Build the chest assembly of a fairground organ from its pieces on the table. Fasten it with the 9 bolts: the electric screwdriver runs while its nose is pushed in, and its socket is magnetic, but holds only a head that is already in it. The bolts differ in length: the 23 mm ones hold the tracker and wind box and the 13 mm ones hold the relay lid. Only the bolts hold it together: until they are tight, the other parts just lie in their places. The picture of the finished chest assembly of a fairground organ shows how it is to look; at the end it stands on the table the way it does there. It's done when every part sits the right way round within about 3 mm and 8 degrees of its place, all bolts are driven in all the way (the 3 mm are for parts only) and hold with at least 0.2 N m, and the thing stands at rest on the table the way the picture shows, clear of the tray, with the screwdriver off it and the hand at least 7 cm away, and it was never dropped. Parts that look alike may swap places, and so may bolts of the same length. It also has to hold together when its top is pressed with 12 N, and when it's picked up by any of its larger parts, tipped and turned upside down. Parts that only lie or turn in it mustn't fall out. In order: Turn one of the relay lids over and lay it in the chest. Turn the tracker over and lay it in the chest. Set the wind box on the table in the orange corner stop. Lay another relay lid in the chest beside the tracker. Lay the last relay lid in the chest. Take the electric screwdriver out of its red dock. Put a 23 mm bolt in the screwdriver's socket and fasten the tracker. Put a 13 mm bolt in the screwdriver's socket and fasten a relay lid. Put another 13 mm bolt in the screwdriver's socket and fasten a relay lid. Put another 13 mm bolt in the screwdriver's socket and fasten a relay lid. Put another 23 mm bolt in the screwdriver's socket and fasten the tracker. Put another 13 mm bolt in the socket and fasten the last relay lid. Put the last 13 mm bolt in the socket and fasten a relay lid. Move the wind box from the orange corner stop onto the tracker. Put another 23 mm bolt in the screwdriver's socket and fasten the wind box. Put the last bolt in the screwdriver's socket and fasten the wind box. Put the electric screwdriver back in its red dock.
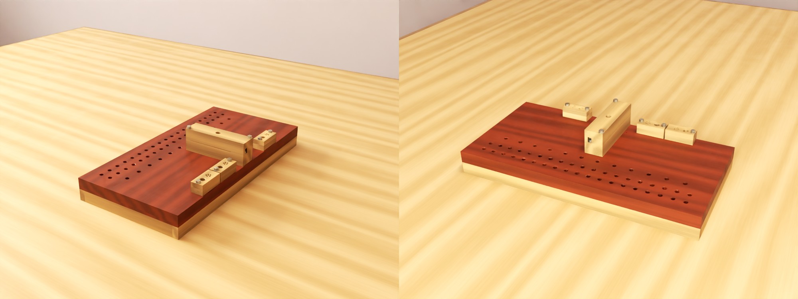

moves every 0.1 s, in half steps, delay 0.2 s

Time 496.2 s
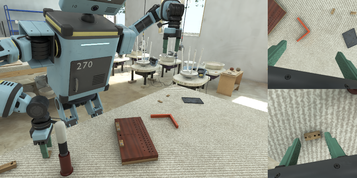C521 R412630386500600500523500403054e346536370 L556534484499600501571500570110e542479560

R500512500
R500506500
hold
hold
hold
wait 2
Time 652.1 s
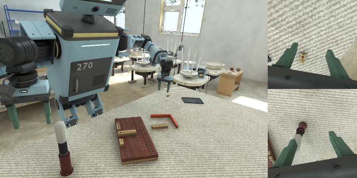C521 R428571351500600500407500464072e355536366 L564618544500600500418500558063e524530600

B500522501
L503504504 B500528501
B500529501
B500526501
B500520501
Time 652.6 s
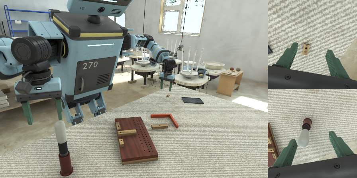C521 R435571358500600500407500464072e361536372 L571618551500600500418500558063e530530606

B500511500
hold
hold
hold
hold
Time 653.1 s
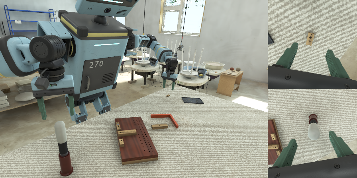C521 R441570363500600500407500464072e368536378 L576618557499600500418500557063e536530613

hold
hold
hold
hold
hold
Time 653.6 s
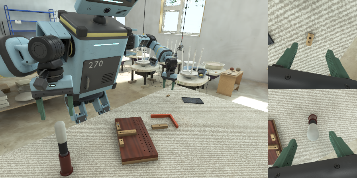C521 R440571363500600500407500464072e367536378 L576618556500600500418500557063e536530613

hold
hold
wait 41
L500506500500500500470
L504518497
L505534495500502500500
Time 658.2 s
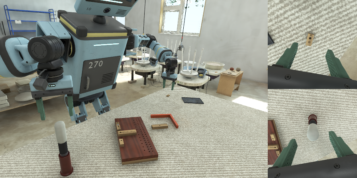C521 R440571363500600500407500464072e367536378 L576618556500600500418500557062e536530613

L507548493500504500500
L507554495
L504548497500502500500
L500536500
L498522500
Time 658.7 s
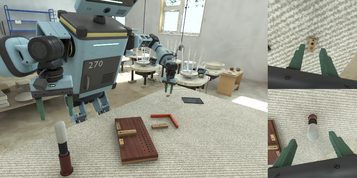C521 R440571363500600500407500464072e367536378 L577630555499600500419499559033e544530607

L500512500
hold
hold
hold
hold
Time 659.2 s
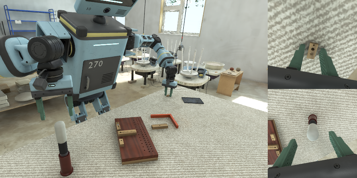C521 R440571363500600500407500464072e367536378 L577634555500600500419500559033e546530605

hold
L500502500
L500502500500500500467
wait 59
R499506504 L500498500
R500516508 L500492500
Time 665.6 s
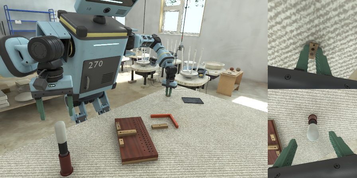C521 R440571363500600500407500464072e367536378 L577634555500600500419500559016e546530606

R498532509 L495478495500504500500
R498546509500502500484 L487464486500508500500
R497556507 L474454470500516500500
R496562503 L461450455500526500500
R496564501 L450452441500534500500
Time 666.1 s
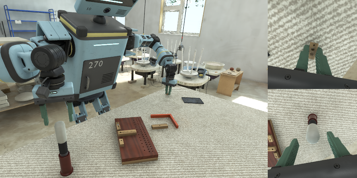C521 R440578365500600500406500465057e366537379 L575628553500600500422500563016e544530607

R498562500 L443454430500540502500
R498552500 L441460420500544502500
R500536500 L443466417500544500500
R500522500 L446476413500544500500
R502514500 L449486408500546502500
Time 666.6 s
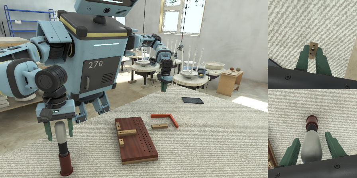C521 R439594365500600500406500465056e364541380 L561616534500600500449500586016e547529605

L447494404500548502500
R500502500500500500460 L443498405500546500500e568506391
R500500500500500500460 L437498408500546500500
R500500500500500500460 L433496409500546500500
R500502500500500500460 L429500416500544500500e540510370
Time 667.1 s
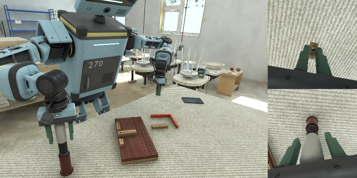C521 R439596365500600500406500465048e364541380 L547613509500600501490499599016e565531582

L423498421498544500500
L422498426498546502500
L420498426500548502500e504510365
L422498424500548500500
L425500421498548500500
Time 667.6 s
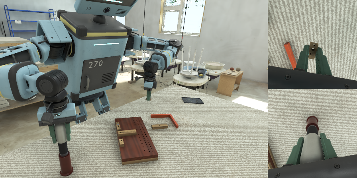C521 R440596365500600500406500465034e364541380 L525612485500600501537499593016e574535539

L427500417498548500500e469504374
L428502414500546500500
L428502412500546500500
L428506412500548502500
L430508412498548502500
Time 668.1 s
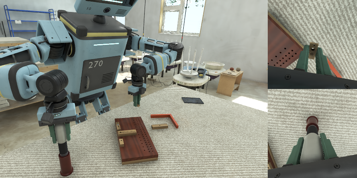C521 R440596365500600500406500465034e364541380 L507612465501600501570499571016e568536511

L434508413498546500500
L437510419498544500500
L441512426500542500500
L454518440498534500500
L467522458498524500500
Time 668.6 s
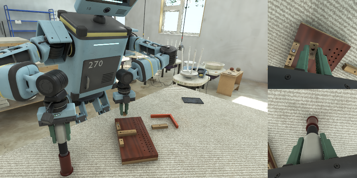C521 R440596365500600500406500465034e364541380 L489615442500600501594500535016e552539486

L481522477498514500500
L494518491
L500510498500502500500
L500504500
hold
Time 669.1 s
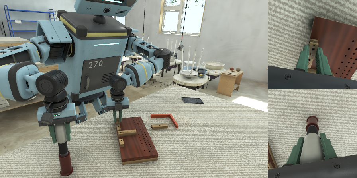C521 R440596365500600500406500465034e364541380 L483620434500600500598500519016e542542478

hold
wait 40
L500504500
L500508498
L500510498
L500508498500498500500
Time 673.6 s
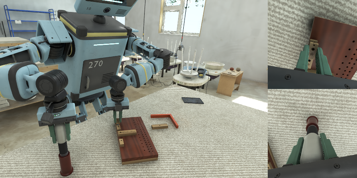C521 R440596365500600500406500465034e364541380 L483621434500600500598500519016e542542478

L500508500
L500508500
L500508500
hold
L498500500
